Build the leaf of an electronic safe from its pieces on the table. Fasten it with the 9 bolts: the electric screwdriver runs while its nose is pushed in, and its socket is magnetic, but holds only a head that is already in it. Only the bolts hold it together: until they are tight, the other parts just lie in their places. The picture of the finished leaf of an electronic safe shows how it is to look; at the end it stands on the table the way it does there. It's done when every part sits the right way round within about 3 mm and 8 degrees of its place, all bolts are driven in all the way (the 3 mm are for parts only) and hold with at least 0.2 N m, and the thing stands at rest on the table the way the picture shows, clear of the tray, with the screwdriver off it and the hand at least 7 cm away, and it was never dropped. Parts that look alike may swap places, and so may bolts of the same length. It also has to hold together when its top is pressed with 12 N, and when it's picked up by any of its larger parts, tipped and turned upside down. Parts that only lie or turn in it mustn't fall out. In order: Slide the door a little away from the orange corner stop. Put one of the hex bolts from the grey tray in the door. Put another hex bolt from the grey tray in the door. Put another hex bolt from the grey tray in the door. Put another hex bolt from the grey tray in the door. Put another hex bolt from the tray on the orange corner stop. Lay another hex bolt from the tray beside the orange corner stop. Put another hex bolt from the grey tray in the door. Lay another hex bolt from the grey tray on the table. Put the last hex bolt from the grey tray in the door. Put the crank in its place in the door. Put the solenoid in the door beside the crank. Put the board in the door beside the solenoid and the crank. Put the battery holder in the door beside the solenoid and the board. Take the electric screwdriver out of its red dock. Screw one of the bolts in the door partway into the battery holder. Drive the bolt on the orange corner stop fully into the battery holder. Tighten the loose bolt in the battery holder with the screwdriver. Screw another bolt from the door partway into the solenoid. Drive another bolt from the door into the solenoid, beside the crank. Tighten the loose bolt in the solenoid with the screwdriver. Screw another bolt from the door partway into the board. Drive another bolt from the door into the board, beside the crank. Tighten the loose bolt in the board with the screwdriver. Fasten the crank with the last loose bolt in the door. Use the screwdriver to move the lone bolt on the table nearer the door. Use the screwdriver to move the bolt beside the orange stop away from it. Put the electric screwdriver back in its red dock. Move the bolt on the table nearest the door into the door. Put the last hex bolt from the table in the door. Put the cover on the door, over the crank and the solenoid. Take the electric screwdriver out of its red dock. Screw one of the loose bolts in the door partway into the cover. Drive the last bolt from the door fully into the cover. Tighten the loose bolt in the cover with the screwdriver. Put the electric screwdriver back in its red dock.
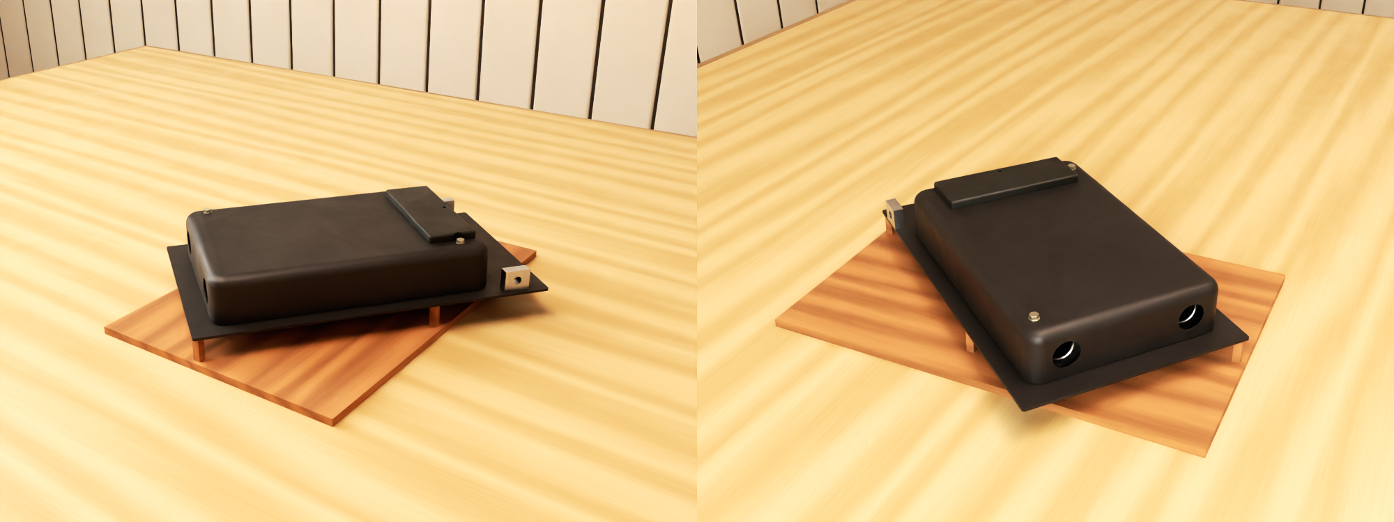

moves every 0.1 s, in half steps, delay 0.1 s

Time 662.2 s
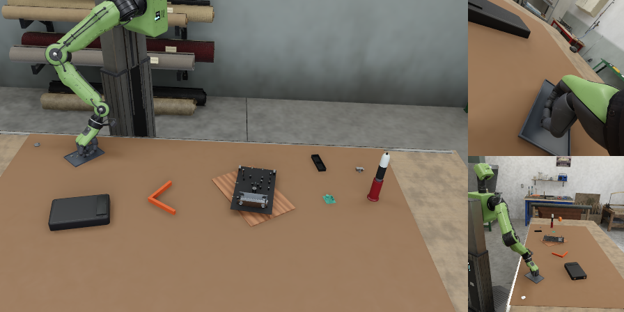C537 R350801635499600499433498426000t518539606i519553608m506543574r490540566e321701679

Rt500499500i499500500
Rt500502499i500498499m500500499r500500499
Rt500503498i500497498m500500497r500500497
Ri501496498
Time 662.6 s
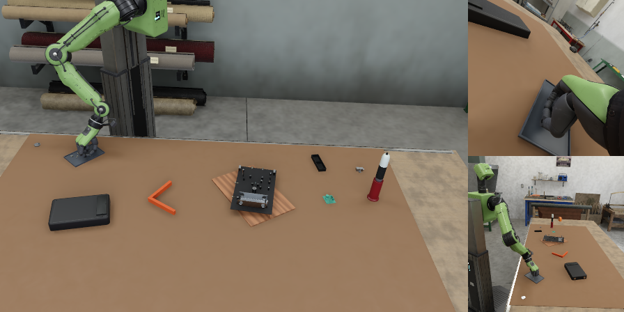C537 R350801635499600498433498426000t518539606i519552608m506543573r490541565e321701679

Rm500500497r500500497
Rm500500497r500500497
Rm500500497
Rm500501498r500501498
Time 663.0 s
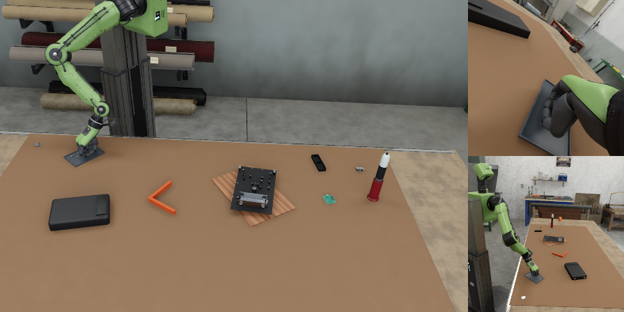C537 R350801635499600498433498426000t518539606i519552608m506543568r490541561e321701679

hold
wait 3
R500496500
R500490500498500501500
R500486500
